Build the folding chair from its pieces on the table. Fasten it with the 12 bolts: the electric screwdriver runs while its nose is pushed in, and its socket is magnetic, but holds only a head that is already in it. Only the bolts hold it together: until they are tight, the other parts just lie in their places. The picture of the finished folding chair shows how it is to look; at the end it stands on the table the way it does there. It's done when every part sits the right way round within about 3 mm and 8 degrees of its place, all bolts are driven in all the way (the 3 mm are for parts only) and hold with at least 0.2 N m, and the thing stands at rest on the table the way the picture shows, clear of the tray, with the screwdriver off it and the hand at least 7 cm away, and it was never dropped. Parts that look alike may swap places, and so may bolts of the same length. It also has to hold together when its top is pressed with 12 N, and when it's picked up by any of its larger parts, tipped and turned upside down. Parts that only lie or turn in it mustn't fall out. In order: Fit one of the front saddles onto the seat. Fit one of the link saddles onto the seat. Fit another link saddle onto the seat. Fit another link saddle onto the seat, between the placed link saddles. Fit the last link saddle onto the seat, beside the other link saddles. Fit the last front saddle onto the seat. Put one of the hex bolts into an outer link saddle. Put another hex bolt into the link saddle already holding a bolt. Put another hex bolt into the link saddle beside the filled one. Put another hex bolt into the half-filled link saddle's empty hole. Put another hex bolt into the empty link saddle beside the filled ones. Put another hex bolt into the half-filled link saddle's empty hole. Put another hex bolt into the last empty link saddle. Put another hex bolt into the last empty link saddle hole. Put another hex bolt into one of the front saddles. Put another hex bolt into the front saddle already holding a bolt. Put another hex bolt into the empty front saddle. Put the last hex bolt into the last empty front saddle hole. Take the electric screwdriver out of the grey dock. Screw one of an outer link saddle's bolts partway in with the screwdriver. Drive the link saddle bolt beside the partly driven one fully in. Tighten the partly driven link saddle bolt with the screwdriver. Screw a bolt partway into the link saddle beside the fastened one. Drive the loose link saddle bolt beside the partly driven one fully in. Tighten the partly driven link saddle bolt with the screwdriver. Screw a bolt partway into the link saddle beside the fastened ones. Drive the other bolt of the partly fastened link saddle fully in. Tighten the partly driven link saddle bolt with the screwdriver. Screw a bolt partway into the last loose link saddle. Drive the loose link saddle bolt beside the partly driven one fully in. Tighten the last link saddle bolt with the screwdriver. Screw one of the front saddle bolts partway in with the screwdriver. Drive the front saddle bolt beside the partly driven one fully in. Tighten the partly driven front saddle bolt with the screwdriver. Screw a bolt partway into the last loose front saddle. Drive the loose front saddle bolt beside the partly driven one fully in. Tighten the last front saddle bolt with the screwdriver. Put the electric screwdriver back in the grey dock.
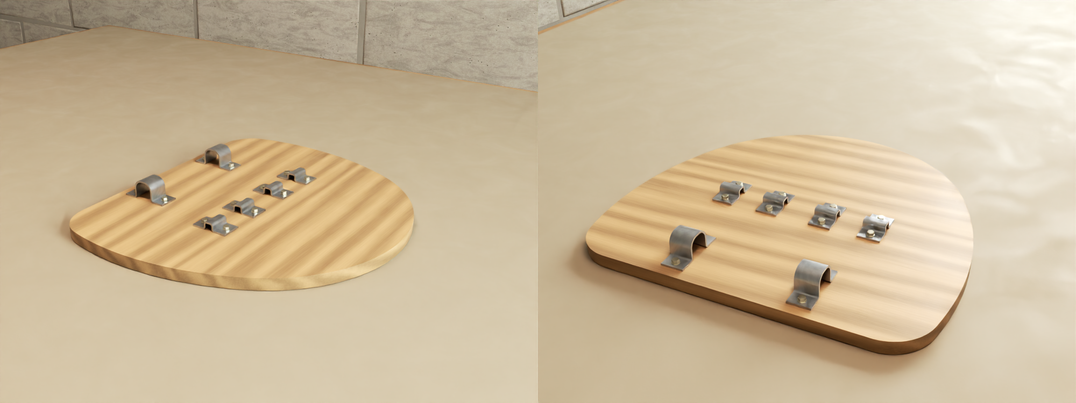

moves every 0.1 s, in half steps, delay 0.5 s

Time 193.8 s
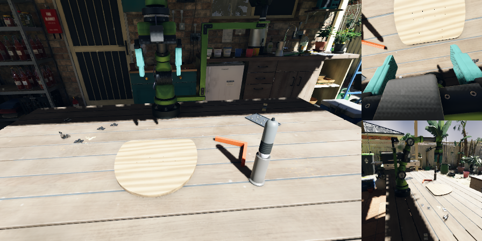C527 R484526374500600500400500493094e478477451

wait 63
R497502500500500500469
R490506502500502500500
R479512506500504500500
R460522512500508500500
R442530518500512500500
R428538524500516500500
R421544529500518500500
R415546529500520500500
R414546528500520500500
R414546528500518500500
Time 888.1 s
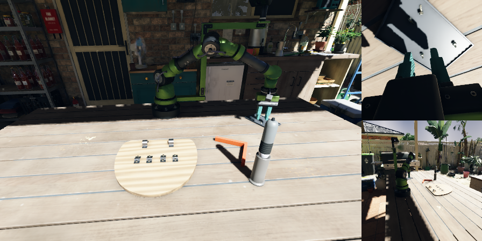C527 R602599439500600500597500477030e531510438

hold
hold
hold
hold
hold
hold
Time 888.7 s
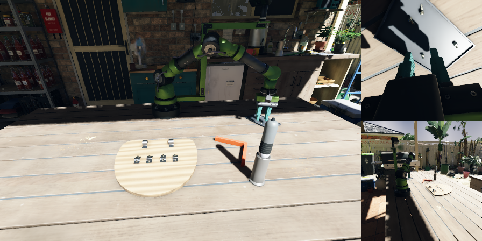C527 R602599439500600500598500478030e531510438

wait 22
R500502500500502500493
hold
R500502500500504500500
R501504498498506499504
R501506498498506499500
R500508500500504500493
R500510500
R500510500
R500512500500500500504
R500512500500500500496
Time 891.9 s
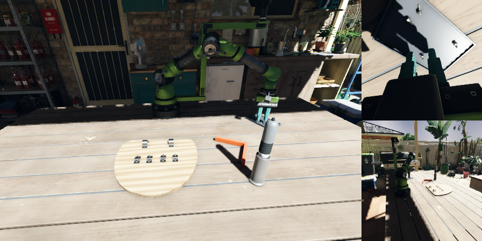C527 R602600439501600499597499474024e531510438

R500510500
R500508500
R500506500500500500506
R503500500
hold
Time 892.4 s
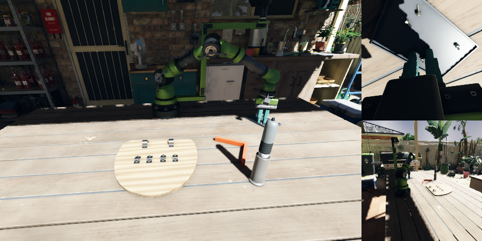C527 R602603439500600500596500473016e532511437

hold
hold
hold
hold
R500500500500500500497
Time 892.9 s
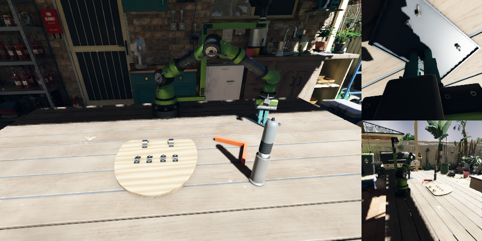C527 R602604439500600500596500473012e532512437

hold
hold
R500500500500500500497
hold
hold
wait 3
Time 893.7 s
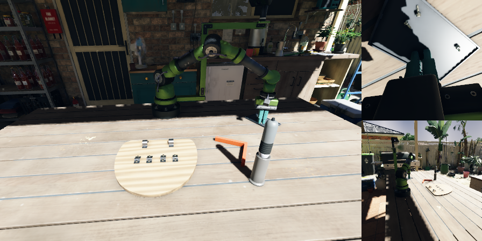C527 R602604439500600500596500473007e532512437

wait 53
R500494500
R500486500
R498472499
R495460496
R484456491500504500500
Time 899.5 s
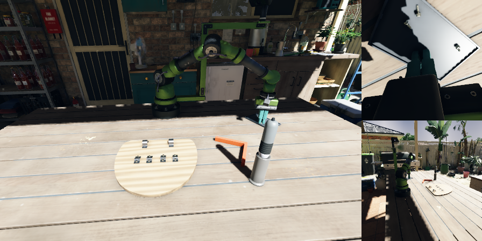C527 R602604439500600500596500473006e532512437

R466460484500506500500
R442472475500508500500
R420484470500510500500
R407494463500514500500
R404498461500514500500
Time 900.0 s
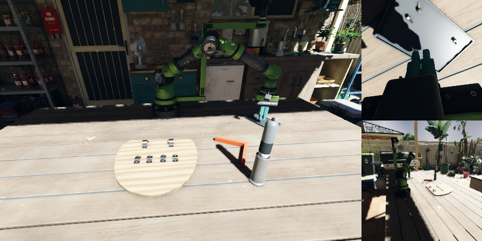C527 R600596438500600500596499472006e529507438

R402500459502514501500
R404502461502514501500
R404504461500514500500
R404502461499514502500
R405502459500514503500
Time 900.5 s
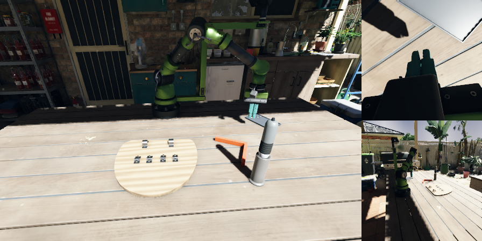C527 R577592428501600499592499462006e512494435

R405502459502514501500
R405502459500514500500
R405500459499514502500
R405498459499514502500
R404496458500514500500
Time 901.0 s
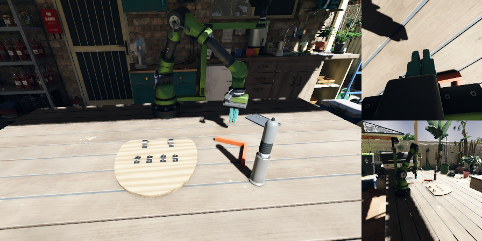C527 R551592418501600500587499450006e495486436

R405496456502514501500
R404498455502514501500
R405502459500514500500
R410506463499512502500
R426514469499510502500
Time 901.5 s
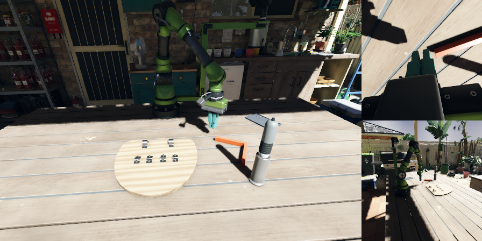C527 R528592408501600499580499440006e482481441

R442522478500508500500
R464528487500506500500
R483530493
R495526496
R500516497
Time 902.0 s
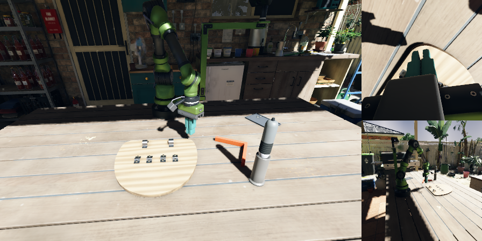C527 R503594397501600499572499430006e473480442

R500508500
hold
hold
hold
hold
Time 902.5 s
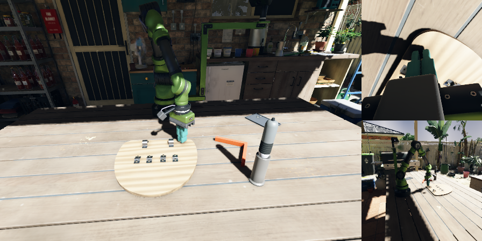C527 R499600395501600499571499429006e471483437

hold
hold
R500504500
R500508500
R500510500
R500510500
R500500500
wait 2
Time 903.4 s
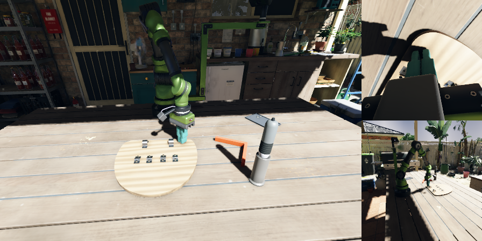C527 R499601395501600499570499429006e471483436

hold
hold
hold
hold
R500500500500500500522
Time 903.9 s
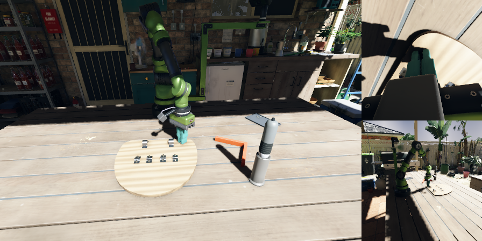C527 R499601395501600499570499429006e471484436

hold
hold
hold
hold
hold
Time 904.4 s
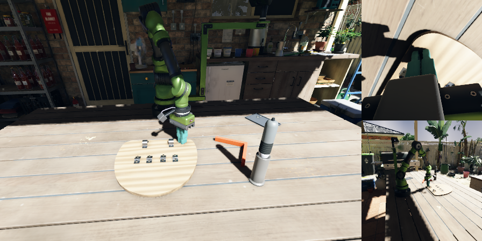C527 R499601395501600499570499429006e471484436

hold
hold
hold
hold
hold
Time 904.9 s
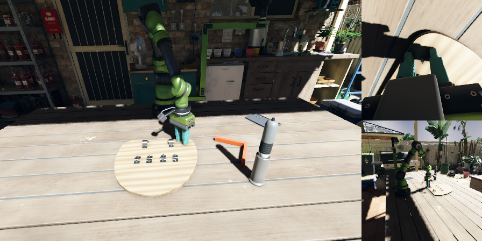C527 R499601395501600499570499429028e471484436

hold
hold
hold
hold
hold
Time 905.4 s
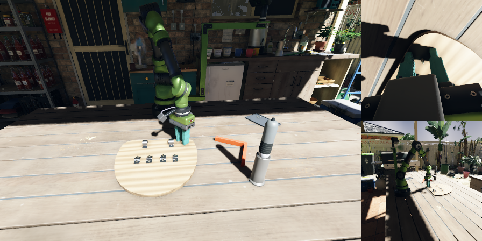C527 R499601395501600499570499429028e471484436

hold
hold
hold
hold
hold
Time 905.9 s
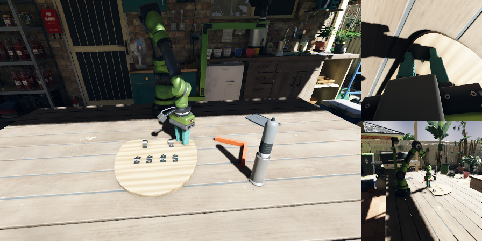C527 R499601395501600499570499429028e471484436

R500498500499500502500
R498496499496500505500
R494494495489500512503
R485490490476500527503
R485488487463500539503
R488490489458500545497
R492490493454502550500
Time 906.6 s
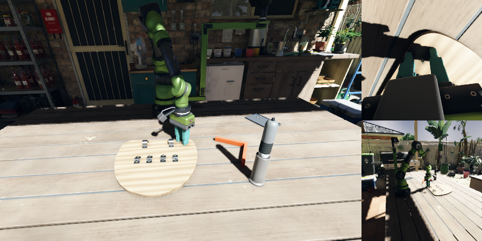C527 R499601395500600499570499429028e472483437

R497492497448502553500
R503492500444500555497
R506492500445500553500
R506494502451500550500
R506496502463500536500e590566486
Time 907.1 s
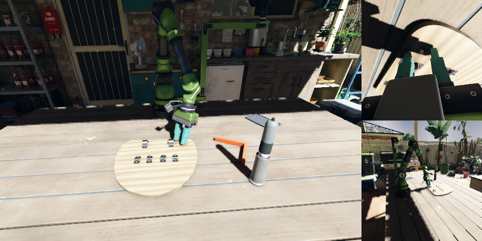C527 R496599393470591472570501429031e490481443

R503498503476500524500
R502500501489500512503
R500500500
hold
hold
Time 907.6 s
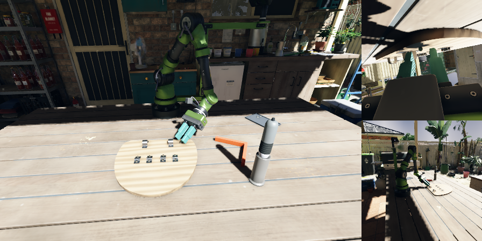C527 R497597393437547438570500428027e518496439

R499500502500500500497
hold
hold
hold
R500500500500500500496
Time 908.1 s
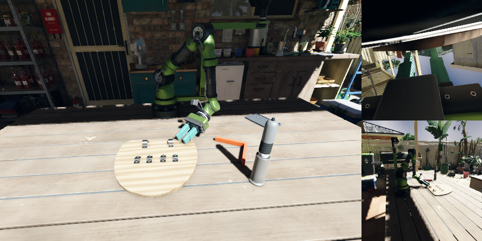C527 R497597393433537435570500428030e522499438

hold
hold
hold
hold
hold
hold
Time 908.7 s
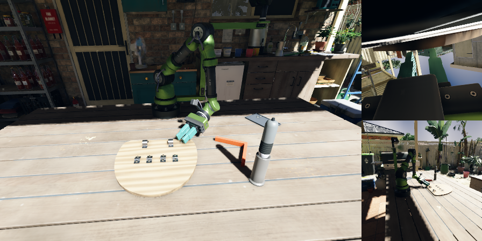C527 R497597393434537435570500428026e522499438

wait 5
R500502500
R500504500501496498500
R498504499
hold
hold
hold
hold
R503500500500500500493
hold
R500500500
R499500502500500500504
R500500500500500500504
R500500500500500500504
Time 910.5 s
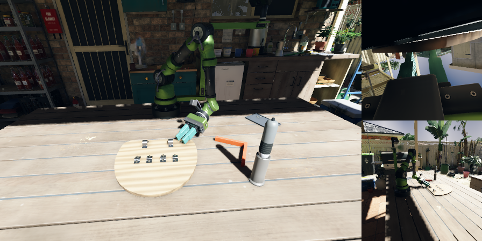C527 R497597393435538434571500430026e522499438

R500500500500500500504
hold
R500500500500500500495
hold
hold
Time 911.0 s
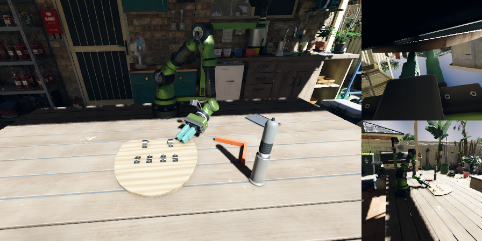C527 R497597393435538434571500430020e522499438

R500500500500500500497
hold
hold
hold
hold
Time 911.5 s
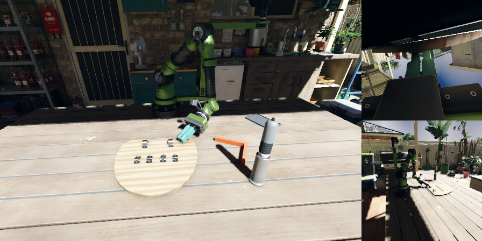C527 R497597393435538434571500430006e522499438

hold
hold
hold
hold
hold
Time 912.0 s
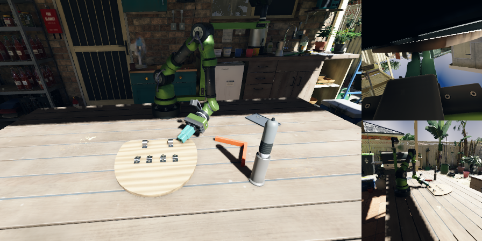C527 R497597393435538434571500430006e522499438

hold
hold
hold
R500498500501500498500
R498492499503500497500
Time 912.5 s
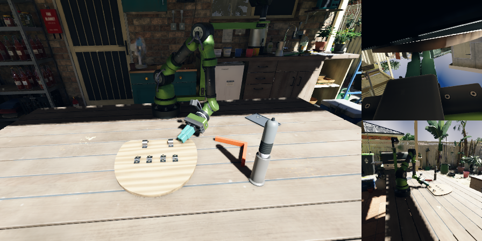C527 R497597393435538434571500430006e522499438

R497482500507500492500
R497474503511502488500
R495472503513516485500
R487476502513532485500
R480484501510554482500
R475492502509572481500
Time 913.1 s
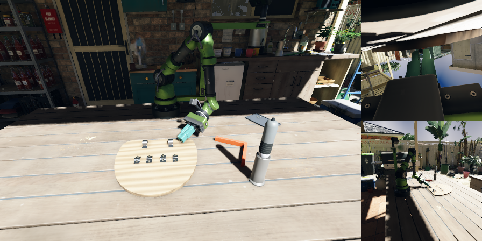C527 R497596393436541435571500430006e519496439

R473498503507582480500
R475500504506586478500
R477500501503588479500
R480500501499588480500
R483502501494586479500
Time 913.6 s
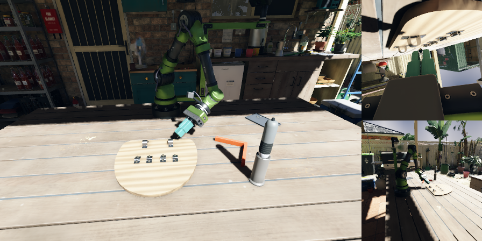C527 R493590394425558466540499408006e507489438

R486502498490586481500
R487500497488586484500
R488498495486586485500
R488500495483586485500
R490500496481586488500
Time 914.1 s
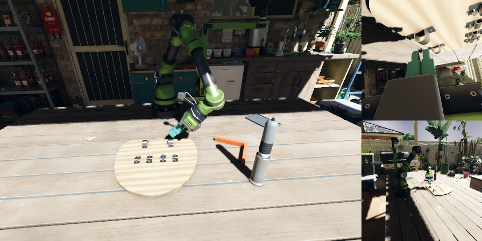C527 R487590394437573526461499408006e498493428

R491502498480586493500
R491502498479586497500
R487502497479586500500
R486500495479586503500
R485500492481588507500
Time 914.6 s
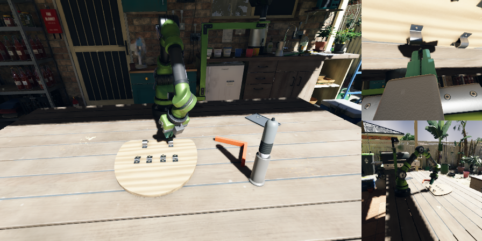C527 R484590393485586549404499472006e486493424

R485500492481588510500
R483500493484586512500
R480502493487586515500
R478502491488586516500
R475500492491588516500
